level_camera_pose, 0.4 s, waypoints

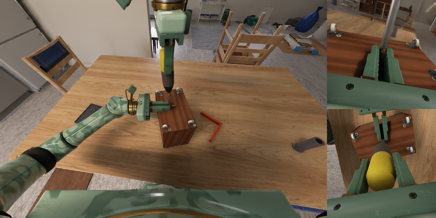R 8 174 281, -1 100 -1, -13 1 99, 37. L 15 366 281, 100 3 5, 5 0 -100, 10. Base. Head 0 54. Camera 561, 0 81 59, 100 0 0
R502544320499600499487501599037 L504592320600503505505500400010 B500500500 E500500

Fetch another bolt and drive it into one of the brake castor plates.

R505537322494600498487501599000 E500499
